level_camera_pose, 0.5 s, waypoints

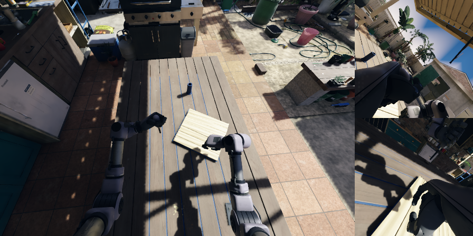R 200 780 230, 0 100 1, -95 -1 32, 5, tips 16 32 108, 22 61 110, 5 44 74, -11 40 66, -27 38 59. L -50 558 289, 91 -10 -40, -39 7 -92, 0, tips 35 -62 103, 21 -36 69, 5 -35 69, -11 -32 63, -26 -32 57. Base. Head 0 60. Camera 1605, 0 87 50, 100 0 0
R550695308500600501405499532005t500500500i500500500m500500500r500500500l500500500 L488640322591490460461507408000t500500500i500500500m500500500r500500500l500500500 B500500500 E500500

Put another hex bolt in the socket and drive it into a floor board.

R560695280499600500400499497006i500499500r500499499 L481635323593490465466507406000t499499500i499492487m503492489r501488491l500491490
